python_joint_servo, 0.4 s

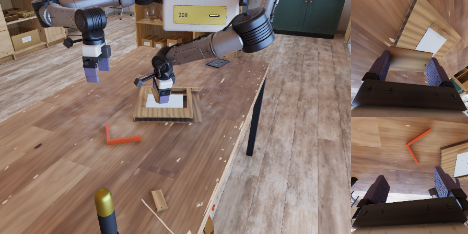R joints 59 69 -64 128 -101 94 -34, 394 -320 289, 1 0 -100, -100 0 -1, 94. L joints 82 -5 -118 106 91 -50 44, 240 -138 152, -34 -17 -92, -83 -41 38, 76. Torso joints 417. Base. Camera 1253 56 650, -85 -11 -51, -13 99 0
right.servo_j([1.030, 1.201, -1.113, 2.233, -1.757, 1.645, -0.586])
right.gripper.move(0.094)
left.servo_j([1.428, -0.096, -2.054, 1.842, 1.595, -0.870, 0.760])
left.gripper.move(0.076)
torso.move(0.417)
base.move(0.000, 0.000, 0.000)

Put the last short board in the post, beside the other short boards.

right.servo_j([1.029, 1.200, -1.113, 2.232, -1.757, 1.643, -0.587])
left.servo_j([1.278, -0.325, -2.117, 1.816, 1.228, -1.153, 0.882])
left.gripper.move(0.073)
